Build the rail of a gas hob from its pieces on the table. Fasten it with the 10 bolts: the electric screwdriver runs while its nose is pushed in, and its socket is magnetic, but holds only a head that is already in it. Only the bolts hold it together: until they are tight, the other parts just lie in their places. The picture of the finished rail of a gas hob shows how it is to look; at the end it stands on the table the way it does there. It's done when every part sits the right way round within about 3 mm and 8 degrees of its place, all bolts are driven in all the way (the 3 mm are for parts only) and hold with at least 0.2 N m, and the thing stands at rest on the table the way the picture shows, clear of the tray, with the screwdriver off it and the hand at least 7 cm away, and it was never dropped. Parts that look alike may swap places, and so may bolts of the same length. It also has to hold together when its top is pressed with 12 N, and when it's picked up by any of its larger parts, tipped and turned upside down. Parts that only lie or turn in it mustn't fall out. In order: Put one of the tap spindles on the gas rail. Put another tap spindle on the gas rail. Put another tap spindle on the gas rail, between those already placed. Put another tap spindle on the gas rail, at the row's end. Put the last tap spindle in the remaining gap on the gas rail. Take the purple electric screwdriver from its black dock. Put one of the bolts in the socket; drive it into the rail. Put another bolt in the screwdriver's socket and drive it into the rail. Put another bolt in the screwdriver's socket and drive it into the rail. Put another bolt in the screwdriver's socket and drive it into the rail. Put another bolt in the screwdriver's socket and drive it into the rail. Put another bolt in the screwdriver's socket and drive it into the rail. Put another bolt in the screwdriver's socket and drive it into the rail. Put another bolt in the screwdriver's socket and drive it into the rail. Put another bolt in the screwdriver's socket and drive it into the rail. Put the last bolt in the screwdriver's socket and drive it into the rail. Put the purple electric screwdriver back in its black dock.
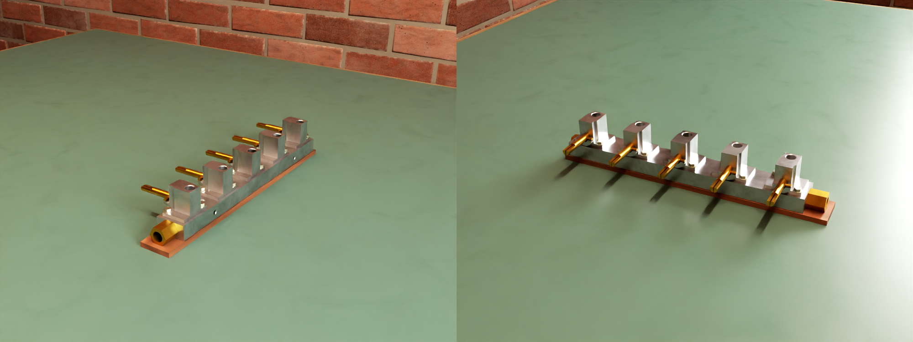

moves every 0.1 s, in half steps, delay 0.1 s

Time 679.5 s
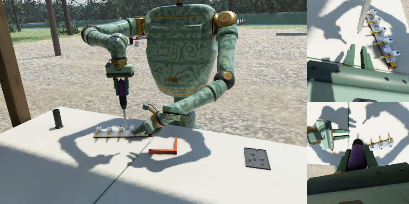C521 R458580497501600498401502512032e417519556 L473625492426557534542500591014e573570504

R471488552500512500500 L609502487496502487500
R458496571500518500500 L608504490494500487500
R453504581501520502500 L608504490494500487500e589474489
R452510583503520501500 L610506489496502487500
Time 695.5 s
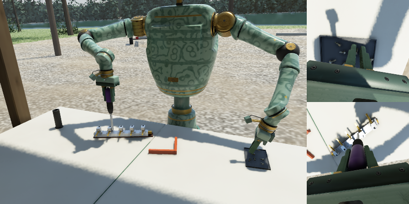C521 R436600530499600498410500543032e400526591 L600647477469594515543500590010e643544512

R497500499 L501510502
R503500501 L501510502
L500508500
R499498504 L500504500
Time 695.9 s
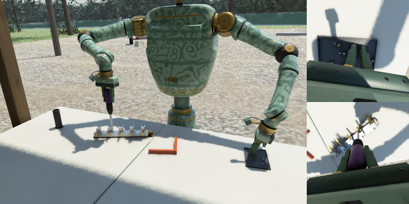C521 R435601530499600498410500543032e400526591 L600649477469594515543500590010e642546512

R497498503 L500502500498500501489
R497498499
R499500496
R501500497
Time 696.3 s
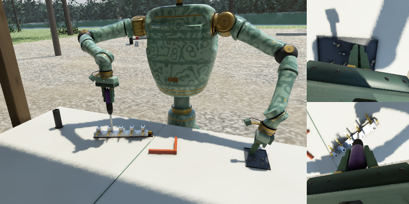C521 R435601531500600498410501543032e400526591 L600650477469594514543500590003e642546512

R503498501
hold
hold
R500498500
